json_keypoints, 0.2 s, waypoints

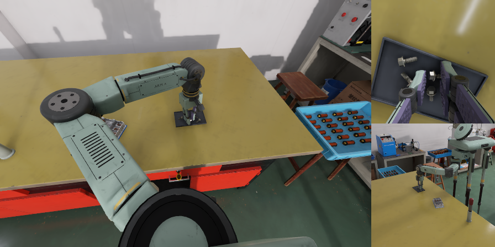R 686 -80 25, 0 0 -100, -39 92 0, 19. Base. Camera 232 -9 544, 63 -7 -77, -11 -99 0
{"arm": {"points": [686.6, -80.0, 145.0, 694.1, -97.9, 25.0, 678.9, -62.1, 25.0]}, "base": [0.0, 0.0, 0.000]}

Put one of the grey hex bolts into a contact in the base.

{"arm": {"points": [696.3, -76.8, 144.0, 704.3, -94.6, 24.0, 689.1, -58.7, 24.0]}}
